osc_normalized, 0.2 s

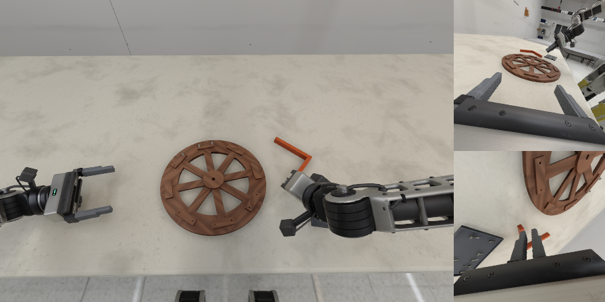R 358 -166 71, 62 10 -78, 43 79 44, 11. L 355 309 65, 27 -96 -11, -96 -27 0, 109. Base. Head 0 53. Camera 114 0 546, 60 0 -80, 0 -100 0

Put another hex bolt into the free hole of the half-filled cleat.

[-0.116, -0.243, -0.039, -0.252, -0.129, 0.176, 0.80, 0.000, 0.000, 0.000, 0.000, 0.000, 0.000, -0.98, 0.000, 0.000, 0.000, 0.000, 0.000]
